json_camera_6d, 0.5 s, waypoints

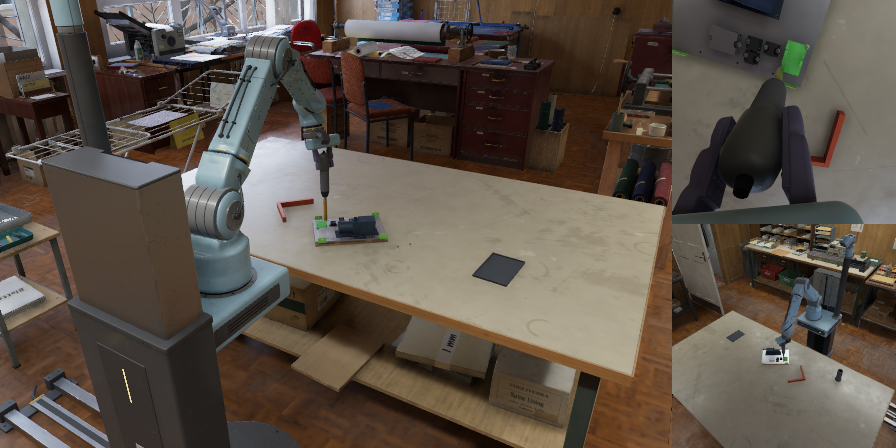R -50 -180 1657, 16 96 23, -83 25 -50, 34. Base. Camera 1543, -2 -90 -44
{"arm": {"position": [-0.050, -0.180, 1.657], "rotation": [0.539, 0.113, -0.835, -0.828, 0.255, -0.500], "gripper": 0.034}, "base": [0.000, 0.000, 0.000]}

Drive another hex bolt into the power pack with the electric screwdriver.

{"arm": {"position": [-0.051, -0.219, 1.637], "rotation": [0.538, 0.114, -0.835, -0.828, 0.257, -0.499], "gripper": 0.020}, "base": [0.000, 0.000, 0.000]}
